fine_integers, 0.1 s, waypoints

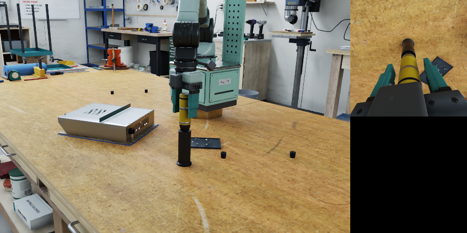R 438 379 934, 0 -1 -100, 0 -100 1, 60. Camera 1094 1133 1217, -61 -74 -29, -78 63 1
43823,37865,93396,31354,52,-49,6035

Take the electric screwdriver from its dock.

43839,37856,93463,31389,-84,21,6035
